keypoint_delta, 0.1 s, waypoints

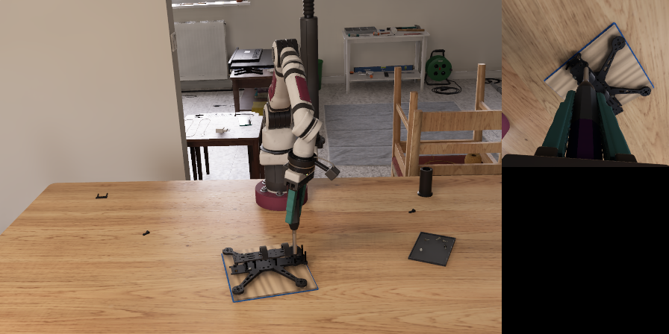R 68 671 1285, -15 98 11, -56 0 -83, 28. Camera 830, -2 38 92, 100 6 0

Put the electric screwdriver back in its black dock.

R501492501482500475515499520
